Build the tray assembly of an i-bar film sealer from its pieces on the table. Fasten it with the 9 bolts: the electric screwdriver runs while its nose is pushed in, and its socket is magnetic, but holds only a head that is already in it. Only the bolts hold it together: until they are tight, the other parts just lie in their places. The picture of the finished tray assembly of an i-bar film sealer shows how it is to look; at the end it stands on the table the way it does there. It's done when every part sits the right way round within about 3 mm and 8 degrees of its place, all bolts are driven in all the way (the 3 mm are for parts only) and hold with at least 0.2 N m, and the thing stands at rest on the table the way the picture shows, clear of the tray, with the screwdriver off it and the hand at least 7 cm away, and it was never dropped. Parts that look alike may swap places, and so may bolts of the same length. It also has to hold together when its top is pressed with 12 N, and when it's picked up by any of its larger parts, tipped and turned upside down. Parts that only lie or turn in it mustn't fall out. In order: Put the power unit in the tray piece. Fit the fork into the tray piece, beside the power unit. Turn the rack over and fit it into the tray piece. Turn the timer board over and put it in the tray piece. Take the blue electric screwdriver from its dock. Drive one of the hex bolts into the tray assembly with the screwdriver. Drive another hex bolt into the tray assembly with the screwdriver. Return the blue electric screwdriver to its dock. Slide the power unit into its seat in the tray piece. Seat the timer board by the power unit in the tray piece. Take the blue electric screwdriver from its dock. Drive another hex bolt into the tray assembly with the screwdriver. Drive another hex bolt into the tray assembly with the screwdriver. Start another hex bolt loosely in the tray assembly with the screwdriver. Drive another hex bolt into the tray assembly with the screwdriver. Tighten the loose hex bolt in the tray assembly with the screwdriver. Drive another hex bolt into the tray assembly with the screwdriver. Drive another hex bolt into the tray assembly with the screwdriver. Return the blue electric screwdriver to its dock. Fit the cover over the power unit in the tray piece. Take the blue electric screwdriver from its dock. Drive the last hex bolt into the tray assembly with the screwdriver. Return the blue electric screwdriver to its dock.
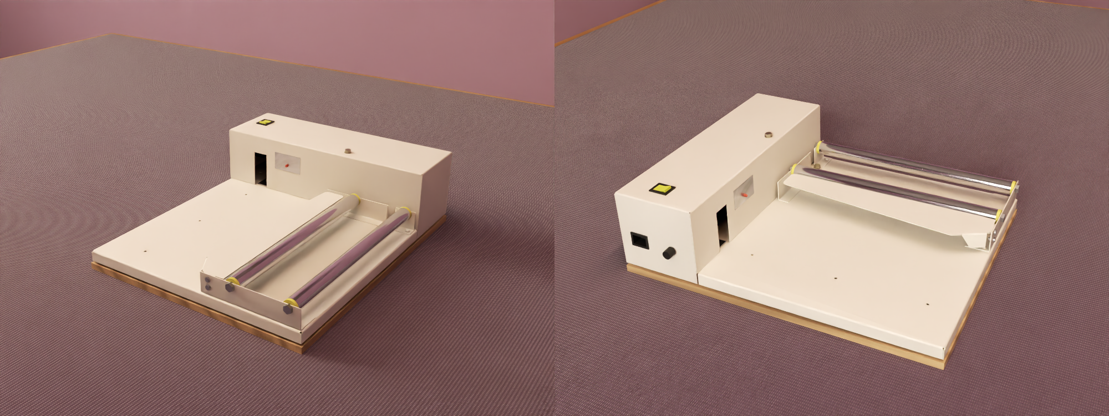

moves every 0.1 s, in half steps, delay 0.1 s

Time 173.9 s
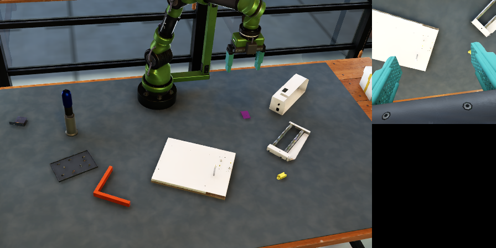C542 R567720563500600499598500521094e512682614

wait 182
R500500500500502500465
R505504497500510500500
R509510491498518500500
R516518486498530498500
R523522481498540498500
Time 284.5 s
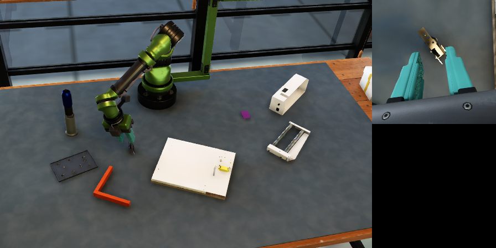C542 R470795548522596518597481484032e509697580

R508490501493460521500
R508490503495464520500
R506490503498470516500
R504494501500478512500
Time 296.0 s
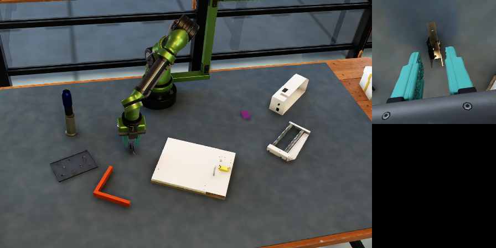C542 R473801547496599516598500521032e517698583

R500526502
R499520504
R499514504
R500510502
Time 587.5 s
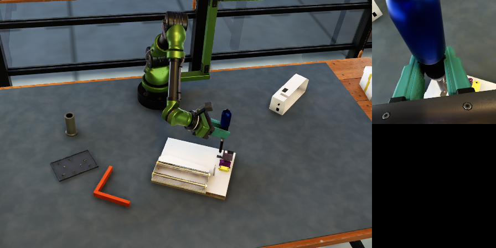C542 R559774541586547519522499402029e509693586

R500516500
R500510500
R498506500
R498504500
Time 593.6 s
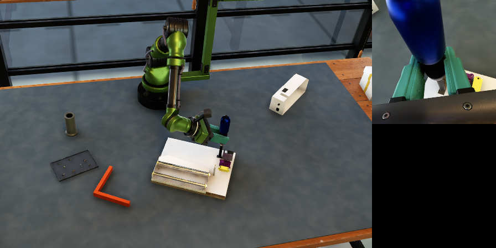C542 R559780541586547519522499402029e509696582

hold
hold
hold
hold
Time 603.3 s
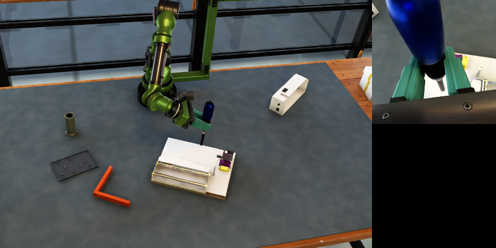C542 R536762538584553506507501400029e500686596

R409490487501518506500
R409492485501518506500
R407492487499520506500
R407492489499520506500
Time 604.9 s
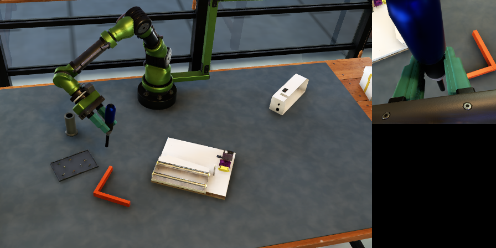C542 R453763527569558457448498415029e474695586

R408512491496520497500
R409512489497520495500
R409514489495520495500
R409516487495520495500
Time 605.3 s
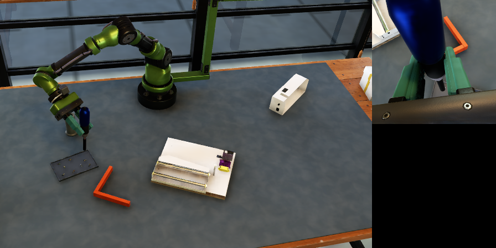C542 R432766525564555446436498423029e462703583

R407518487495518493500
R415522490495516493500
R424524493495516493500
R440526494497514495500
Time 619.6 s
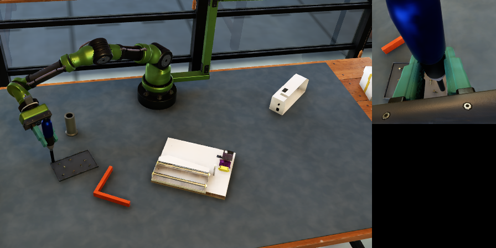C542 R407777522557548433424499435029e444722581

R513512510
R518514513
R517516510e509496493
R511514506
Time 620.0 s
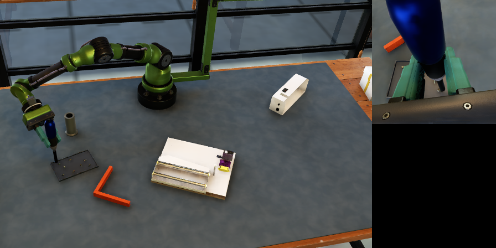C542 R410780524557548433424499435029e446720581

R506510503
R502506500
R500506500
R500504502
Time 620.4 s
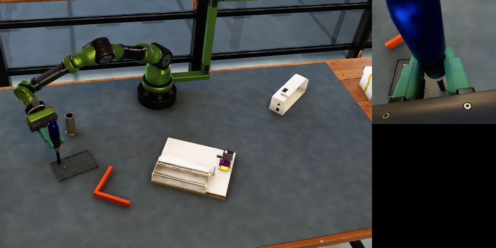C542 R411782524557548433424500435029e446721580

hold
R496504501
R492504503
R489502505500500500500
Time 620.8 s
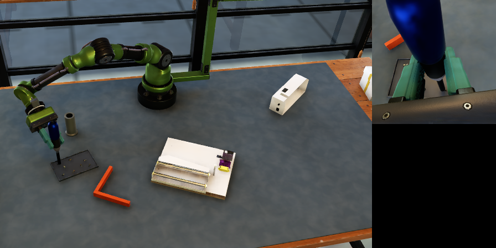C542 R411783525557547433424500435029e445721580

R487502506
R485504506
R487504504
R492502503502502500500e501508494
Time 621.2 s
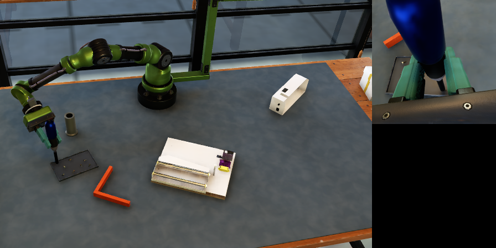C542 R408783526558547433424500435029e443723582

R493500503
R498494502e507502491
R498490500
R501486492
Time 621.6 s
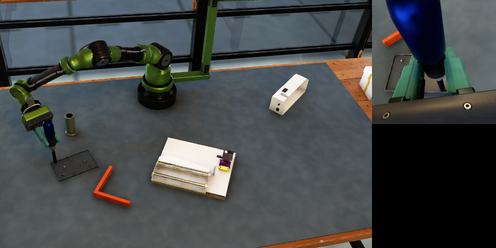C542 R407782526557548433424500436029e444724580

R499490490
R498500486
R498510488
R499514494
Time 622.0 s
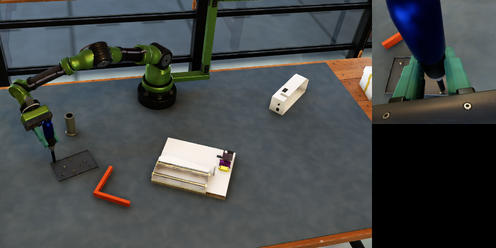C542 R407781524557548433424500435029e444725579

R496514501
R493506507
R495500509
R499500508
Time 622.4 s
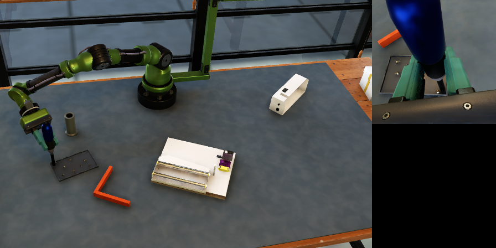C542 R406784524557547433424500436029e443726580

R504498503
R507496497
R505492493500500502500
R505488495502498502500
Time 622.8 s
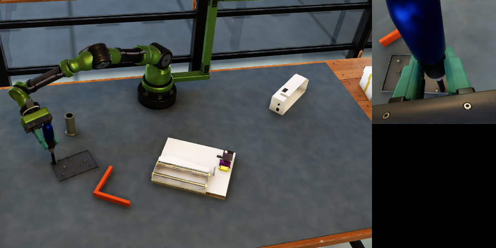C542 R407783524557548433423500436029e444725579

R511486492509496507500
R522488485518492515500
R533494478527488524500
R540504475532486531500
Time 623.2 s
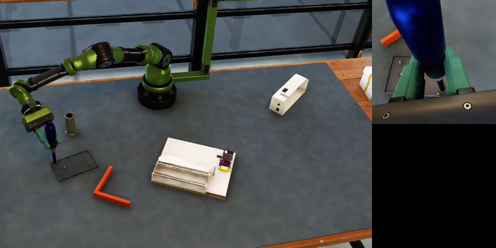C542 R410781522555559441427500432029e451721575

R544514474533484535500
R548518478535484537500
R546520486531482537500
R541520496527476534500
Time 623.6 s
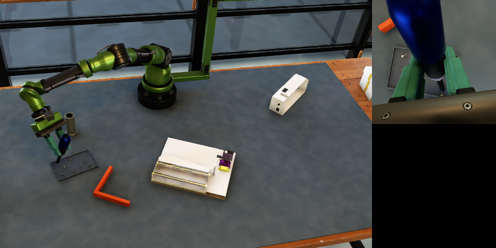C542 R421784517540585465435500424029e468717567

R538520503524468532500
R539520510518462527500
R536518517512458526500
R533518523510456526500
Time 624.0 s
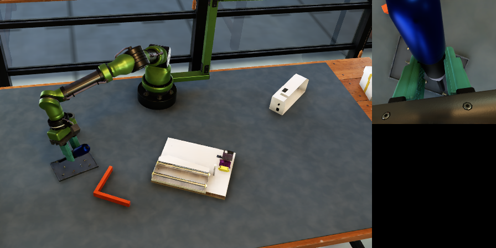C542 R429789518524596488457500410029e481716565

R530518529510456526500
R526522532508456527500
R522522533504456529500
R519522537502456527500
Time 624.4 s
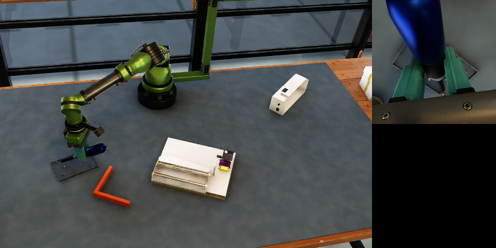C542 R435794524505600499490500401029e495711566

R515518534501462524500
R510514526499470518500
R506508515498482512500
R503502507499492504500
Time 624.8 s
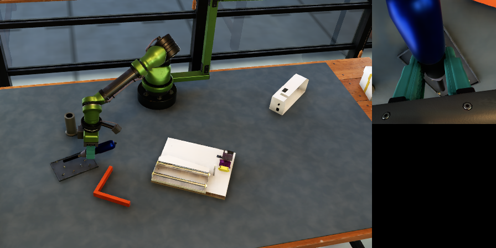C542 R438798531489599498516500401029e503706570

hold
R500498500
hold
hold
hold
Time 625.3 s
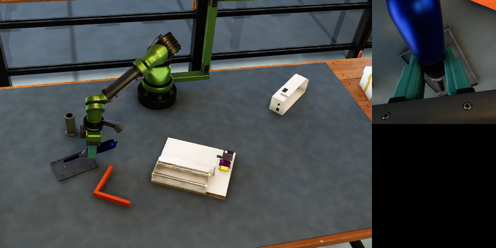C542 R438798531488599498518500402029e503706571

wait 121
R498500502
R491502505
R485506508
R480510511500502500500
R478510511
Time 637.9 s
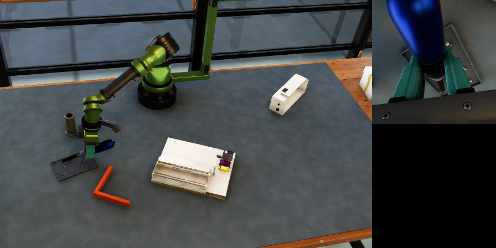C542 R435800533488599498518500402029e501707570

R481508505
R486506502
R490502499
R492500499
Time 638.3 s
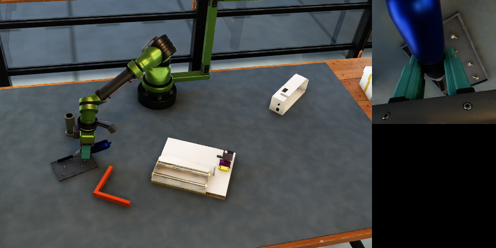C542 R432802533487599497518500402029e498708569

R494502499
R494502499
R494502499
R492502499
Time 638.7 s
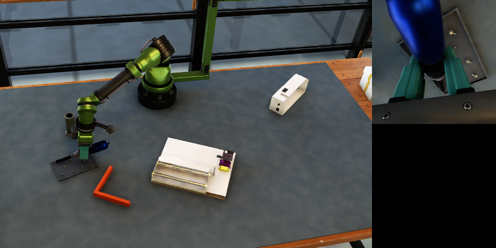C542 R430802533487599497518499402029e497708568

R492502497
R492502497
R492502497
R492502497
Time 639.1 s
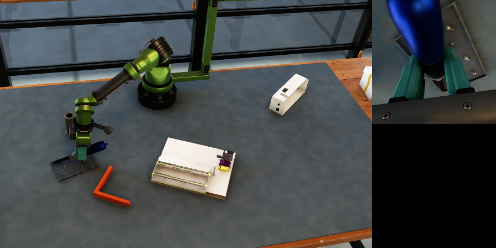C542 R429802532487599497518500402029e496709568

R490502497
R490502497
hold
R492504499
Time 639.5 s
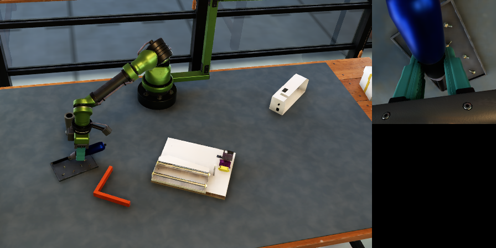C542 R428802531487599498517500402029e495710567

R494502499
R494500499
hold
hold
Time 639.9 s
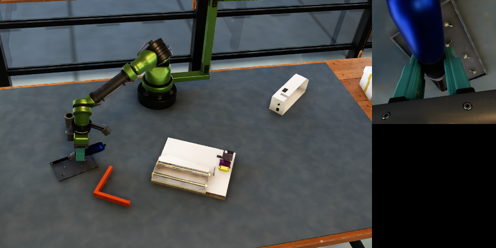C542 R428802531488599498517500402029e495710567

hold
R496498499
R502498502
R508496501
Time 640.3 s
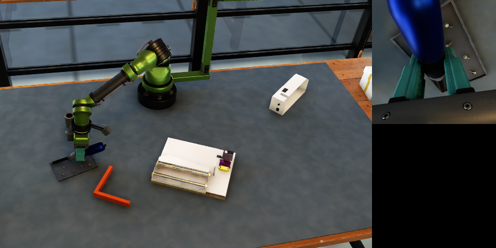C542 R428802531488599498518500402029e495710567

R512494502
R520490499
R527486494
R531486492
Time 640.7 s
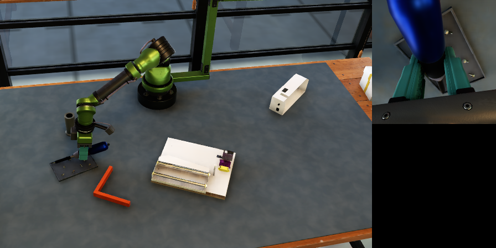C542 R432800531487599498517500402029e498708568

R527488494e524498503
R519492497
R508496497
hold
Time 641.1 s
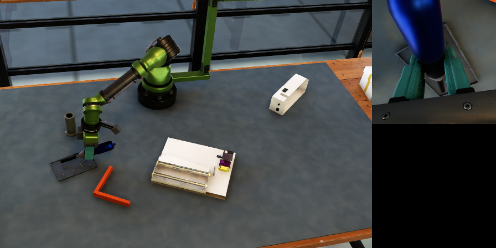C542 R436799530487599498517500402029e502708569

hold
hold
hold
hold
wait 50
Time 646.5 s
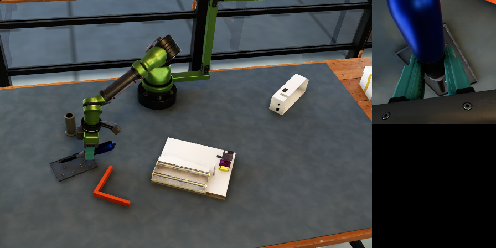C542 R436799530488599498517500402029e502708569

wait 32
R502492500
R504484499500500498500
R512474500501500496500
R524466503501502494500
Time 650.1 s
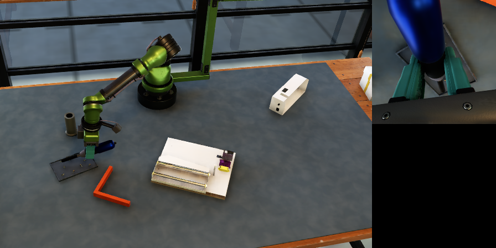C542 R438796530489599498517500402029e502706570

R542462504501502490500
R560460504500500486500
R576458507501502482500
R586458506501502478500
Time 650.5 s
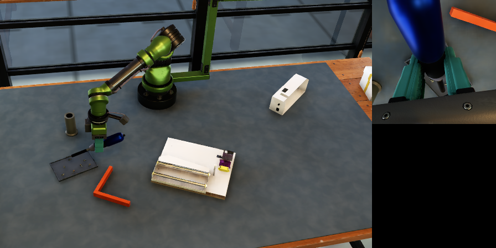C542 R450787531499600498516498401029e506699578

R588460504501502476500
R590462507504502474500
R594462507504502474500
R596464506502502474500e513478534
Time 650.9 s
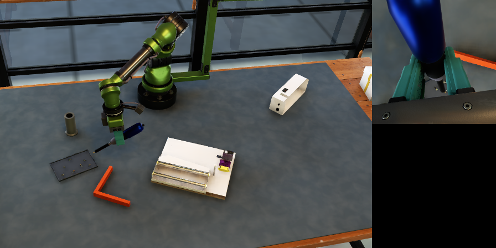C542 R470779533517599500514497401029e508693586

R598466504502502472500
R598466506502504470500
R598466508502504470500
R598466508504502470500
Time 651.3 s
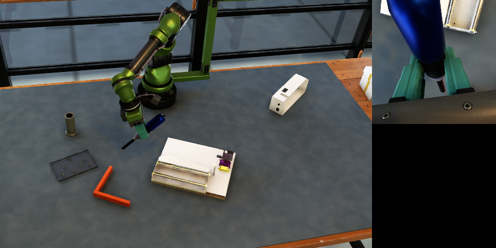C542 R491772534537593500511496401029e509689594

R598466506504502470500
R598468506502502470500
R598470506502502470500
R600474508505502468500
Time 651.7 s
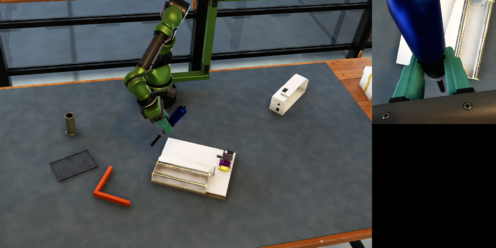C542 R513765536557582502509496400029e509686599

R600480508505502468500e513498510
R596482506502502470500
R596486506502502472500
R596488506504502472500
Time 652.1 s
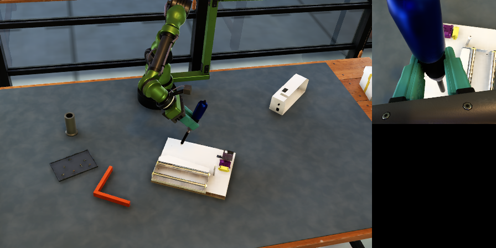C542 R535761538574567503506497400029e512686601

R594492505504502472500
R591494503504502474500
R583500502503502478500
R568510502503502482500
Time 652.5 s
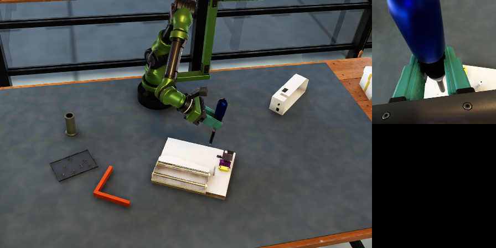C542 R555760539585552504505499400029e516687600

R550520503500500486500e529518484
R532526503499500490500
R516526502
R506522501
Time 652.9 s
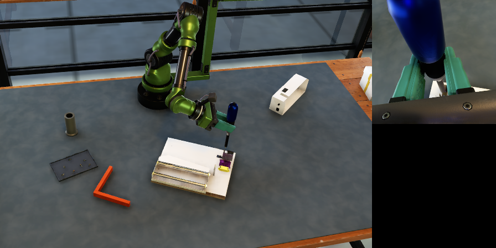C542 R563765539589545504505500400029e521691597

R500514500
hold
hold
R500500500
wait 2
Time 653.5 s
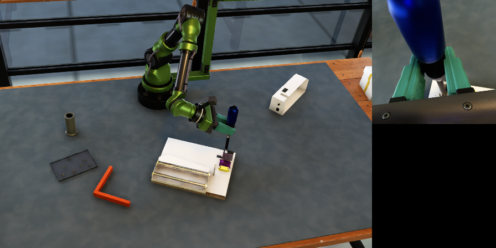C542 R564768539589545504505499400029e522692596

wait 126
R500500500
R502504500
R502512500
R500518500
R500520500
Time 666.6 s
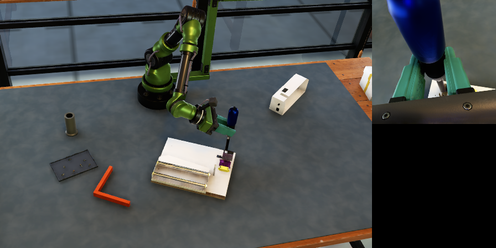C542 R564770539589545504504499400029e523693594

R502522502
R502522502
R500522502
R500520500
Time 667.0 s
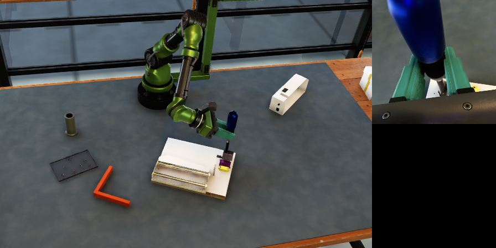C542 R564775540589545504505500400029e524695592

R500514500
R500508500
R500504500
hold
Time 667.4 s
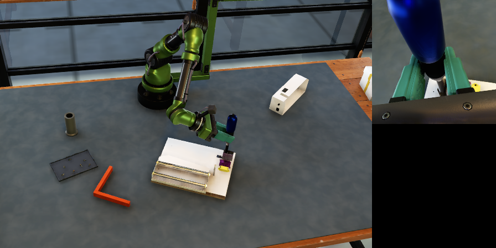C542 R564778540589545504505500400029e525696590

R502500500
R504500503
R501500504
R497500504500500498500
R495500503
